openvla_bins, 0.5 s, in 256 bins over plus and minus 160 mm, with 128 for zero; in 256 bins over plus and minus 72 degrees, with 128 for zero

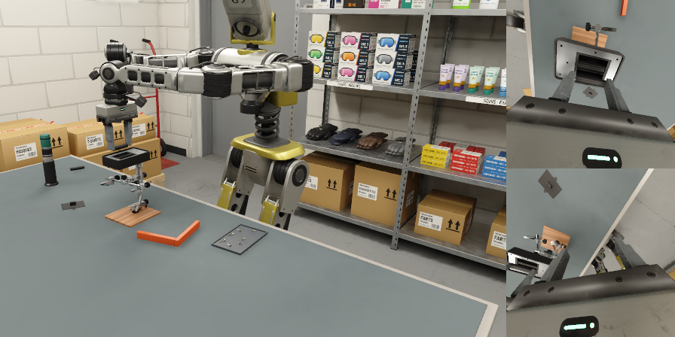R -444 -176 1459, -2 95 33, -6 -33 94, 84. L -394 -73 1283, -2 95 33, -55 26 -79, 54. Base. Camera 595, 2 -94 -33

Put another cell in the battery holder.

128 128 128 128 128 128 195 129 132 131 134 129 124 106 128 128 128
